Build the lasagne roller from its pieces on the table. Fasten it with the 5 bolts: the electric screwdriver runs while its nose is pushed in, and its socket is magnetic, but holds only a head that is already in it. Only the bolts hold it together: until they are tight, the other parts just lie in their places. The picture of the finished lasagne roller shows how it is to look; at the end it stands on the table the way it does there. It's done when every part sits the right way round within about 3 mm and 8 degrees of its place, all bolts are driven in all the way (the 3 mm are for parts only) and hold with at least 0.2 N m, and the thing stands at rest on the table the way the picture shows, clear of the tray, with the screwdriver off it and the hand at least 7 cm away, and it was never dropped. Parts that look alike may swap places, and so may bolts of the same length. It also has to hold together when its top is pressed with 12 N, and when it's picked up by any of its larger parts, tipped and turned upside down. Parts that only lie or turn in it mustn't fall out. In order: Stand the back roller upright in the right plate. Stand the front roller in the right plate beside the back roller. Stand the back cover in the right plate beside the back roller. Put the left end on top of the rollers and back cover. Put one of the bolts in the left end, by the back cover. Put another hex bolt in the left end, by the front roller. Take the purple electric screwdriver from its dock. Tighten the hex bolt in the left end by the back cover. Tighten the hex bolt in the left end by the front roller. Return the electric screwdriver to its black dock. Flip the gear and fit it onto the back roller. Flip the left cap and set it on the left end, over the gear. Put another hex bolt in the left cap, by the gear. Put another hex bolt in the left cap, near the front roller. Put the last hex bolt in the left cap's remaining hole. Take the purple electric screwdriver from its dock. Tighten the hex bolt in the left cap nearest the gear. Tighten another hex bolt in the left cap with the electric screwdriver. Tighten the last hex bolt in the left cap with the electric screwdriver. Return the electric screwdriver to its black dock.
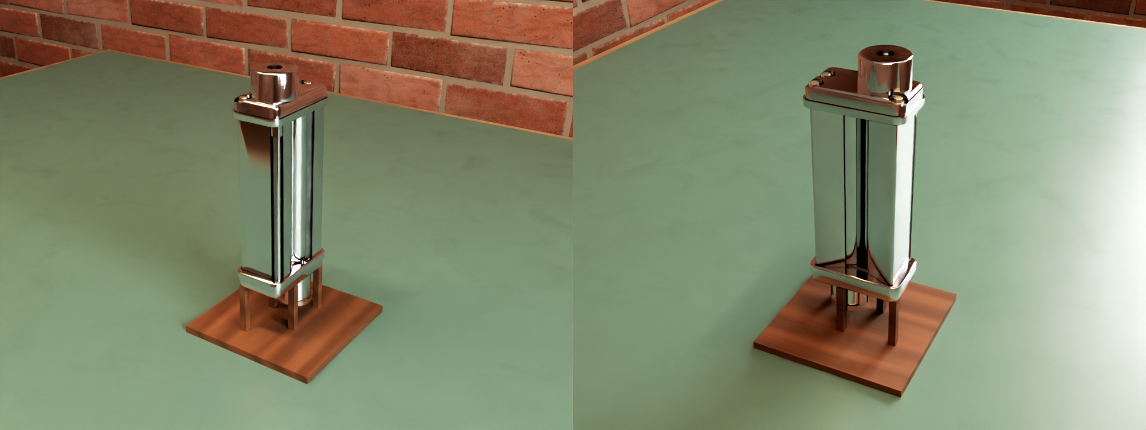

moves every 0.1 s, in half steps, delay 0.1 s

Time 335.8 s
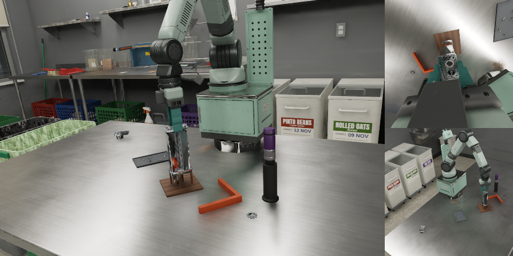C517 R482569479501600501471500596042e515447517

hold
hold
hold
hold
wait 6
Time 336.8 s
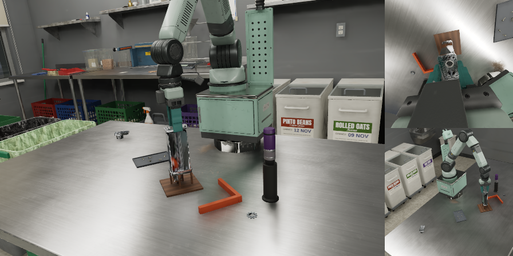C517 R481569480501600501471499596042e515447518

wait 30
R500500500499500502500
R500500500498500505500
R499500502499500508500
hold
hold
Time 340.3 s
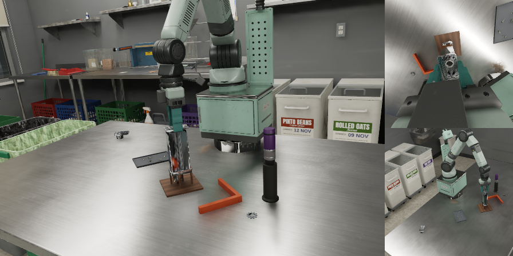C517 R481569480498600500471499596042e516447518

hold
hold
R498502499
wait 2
R500502500
R502502501
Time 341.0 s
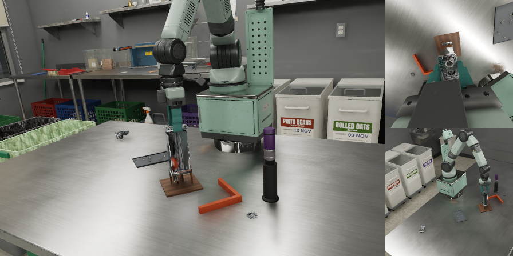C517 R481569480497600500471499596042e517447518

hold
hold
R500500500
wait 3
R502500501
hold
hold
R500500500
hold
hold
R500504500499500497500
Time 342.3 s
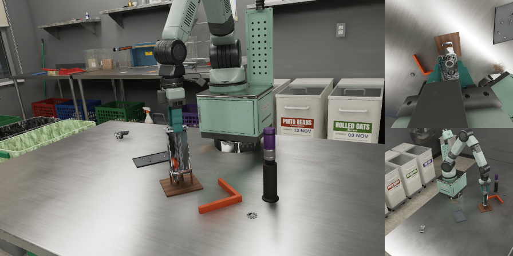C517 R481570480497600500471499596042e517447517

R500506500501500494500
R500506500502500495500
R500506500502500496500
hold
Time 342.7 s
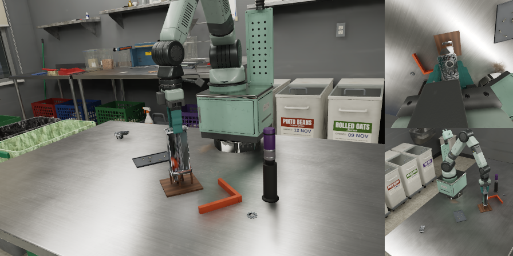C517 R481571480500600501471499596042e515448517

hold
hold
hold
R500500500
hold
hold
hold
R500500500
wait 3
R500502500
hold
